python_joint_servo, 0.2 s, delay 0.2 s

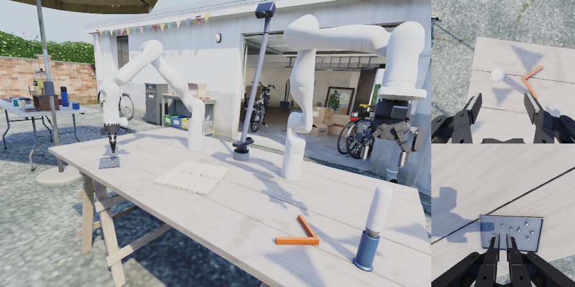R joints -15 44 -6 88 12 51 154, 562 -456 77, -4 -8 -100, 48 87 -9, 10. L joints -4 32 72 89 -50 75 -106, 460 672 297, 34 5 -94, 14 -99 0, 71. Camera 1170 656 466, -78 -57 -27, -60 80 6
right.servo_j([-0.261, 0.761, -0.109, 1.538, 0.212, 0.883, 2.684])
right.gripper.move(0.010)
left.servo_j([-0.070, 0.558, 1.249, 1.560, -0.871, 1.306, -1.846])
left.gripper.move(0.071)

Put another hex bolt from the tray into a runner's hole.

right.servo_j([-0.269, 0.769, -0.113, 1.539, 0.219, 0.872, 2.702])
